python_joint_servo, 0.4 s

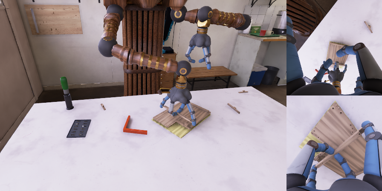R joints 15 73 -97 81 74 -81 -54, 687 57 51, -1 0 -100, -54 84 1, 7, tips 0 -13 162, 118 0 176, 0 13 162, -116 0 177. L joints 63 84 -84 137 90 -98 -17, 482 243 289, 1 -1 -100, 0 100 -1, 25, tips 0 22 163, 146 0 158, 0 -23 163, -146 0 158. Torso joints 334. Base. Camera 1467 -302 629, -86 17 -48, 19 98 1
right.servo_j([0.256, 1.266, -1.686, 1.413, 1.290, -1.416, -0.941])
right.gripper.move(0.007)
right.move_thumb(0.000, -0.013, 0.162)
right.move_index(0.118, 0.000, 0.176)
right.move_middle(0.000, 0.013, 0.162)
right.move_ring(-0.116, 0.000, 0.177)
left.servo_j([1.105, 1.474, -1.458, 2.388, 1.577, -1.711, -0.291])
left.gripper.move(0.025)
left.move_thumb(0.000, 0.022, 0.163)
left.move_index(0.146, 0.000, 0.158)
left.move_middle(0.000, -0.023, 0.163)
left.move_ring(-0.146, 0.000, 0.158)
torso.move(0.334)
base.move(0.000, 0.000, 0.000)

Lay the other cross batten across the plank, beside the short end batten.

right.servo_j([0.243, 1.246, -1.692, 1.388, 1.265, -1.393, -0.942])
right.gripper.move(0.000)
right.move_thumb(0.000, -0.004, 0.155)
right.move_index(0.116, 0.000, 0.176)
right.move_middle(0.000, -0.001, 0.151)
right.move_ring(-0.115, 0.000, 0.177)
left.servo_j([1.103, 1.476, -1.458, 2.386, 1.584, -1.716, -0.293])
left.gripper.move(0.026)
left.move_thumb(0.000, 0.022, 0.162)
left.move_index(0.145, 0.000, 0.158)
left.move_middle(0.000, -0.022, 0.163)
left.move_ring(-0.145, 0.000, 0.158)
